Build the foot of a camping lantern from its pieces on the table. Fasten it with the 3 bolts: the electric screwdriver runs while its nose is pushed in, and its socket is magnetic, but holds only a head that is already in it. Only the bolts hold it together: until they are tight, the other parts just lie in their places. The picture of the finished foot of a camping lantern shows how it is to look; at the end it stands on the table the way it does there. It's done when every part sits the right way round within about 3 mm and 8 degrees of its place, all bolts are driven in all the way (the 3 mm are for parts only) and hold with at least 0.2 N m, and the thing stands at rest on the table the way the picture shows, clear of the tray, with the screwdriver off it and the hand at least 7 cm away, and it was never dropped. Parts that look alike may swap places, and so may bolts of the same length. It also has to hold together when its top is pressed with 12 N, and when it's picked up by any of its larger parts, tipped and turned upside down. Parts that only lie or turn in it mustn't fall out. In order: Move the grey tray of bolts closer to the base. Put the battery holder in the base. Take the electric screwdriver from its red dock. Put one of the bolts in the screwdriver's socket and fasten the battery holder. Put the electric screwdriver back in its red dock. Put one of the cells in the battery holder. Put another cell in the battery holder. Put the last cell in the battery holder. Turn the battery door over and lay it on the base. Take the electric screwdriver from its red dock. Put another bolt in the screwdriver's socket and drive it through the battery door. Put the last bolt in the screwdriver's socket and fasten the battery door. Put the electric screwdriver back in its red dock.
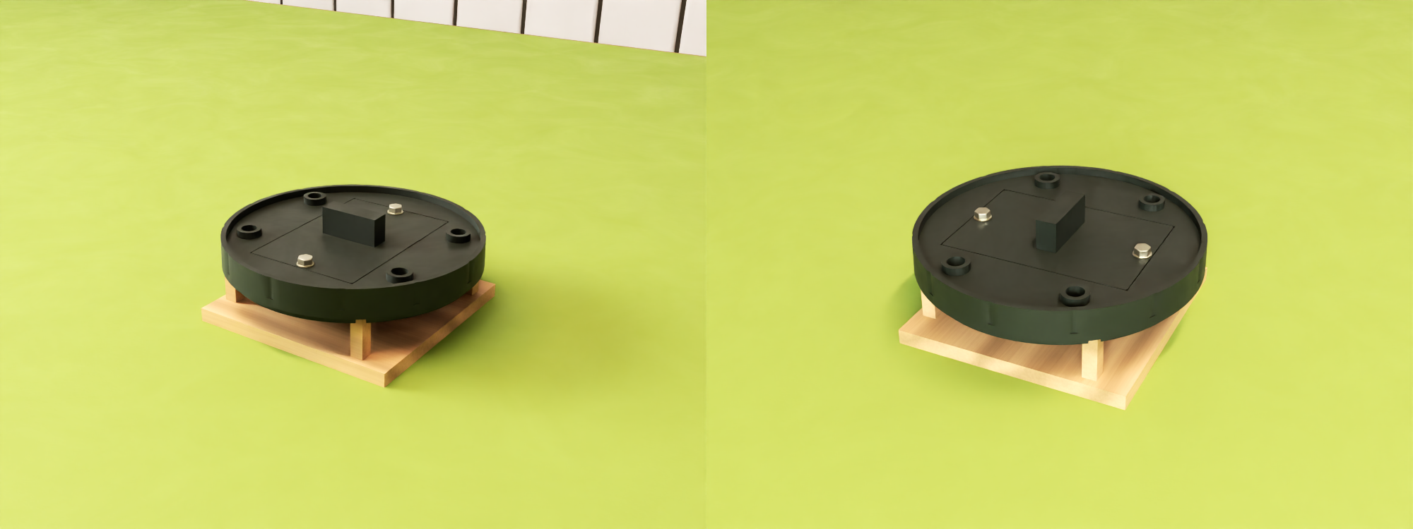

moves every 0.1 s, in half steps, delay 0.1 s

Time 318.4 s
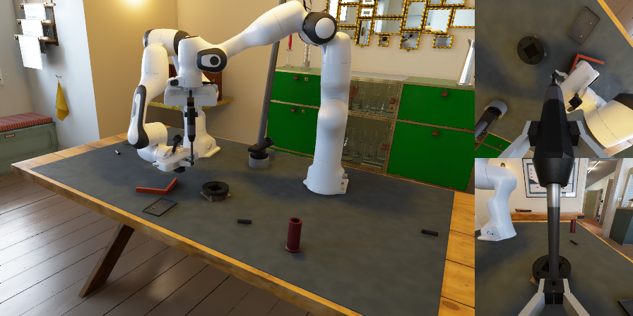C521 R457630577583500445445500417002e427514635 L457580578499600500401499489032e573497586

R500492500
R500492500
hold
hold
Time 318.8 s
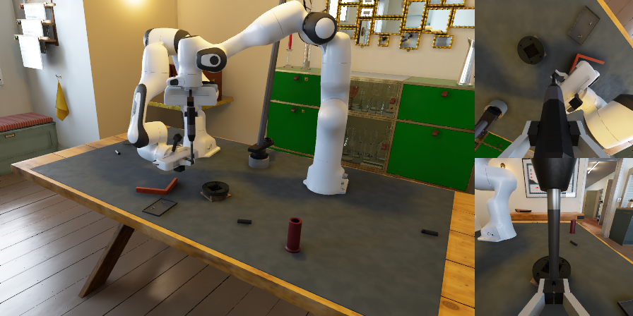C521 R457629577583500445445500417002e427513636 L457580578499600501401499489032e573497586

hold
hold
R502500499
R502504499
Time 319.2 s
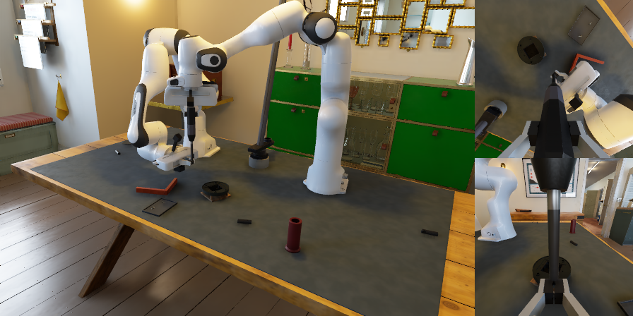C521 R457629577583500445445500417001e427514635 L457580578499600500401499489032e573497586

R500506500
R499506498
hold
R500502500
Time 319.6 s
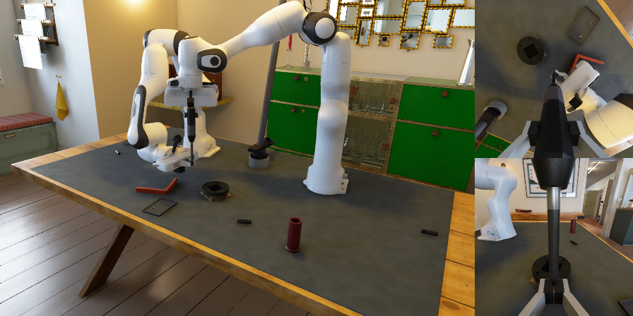C521 R457630577583500445445500417001e426515634 L457581578499600500401499489032e573497586

hold
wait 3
R502506499 L500498500500500500500
R502514496
R503520498
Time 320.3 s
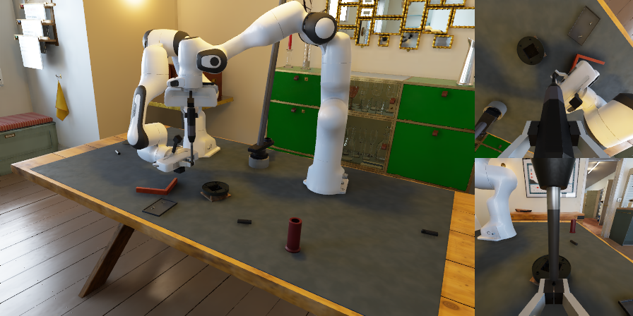C521 R458631577583499445445500417001e426516633 L457581578499600500401499489032e572497586

R502518499
hold
R499504498
hold
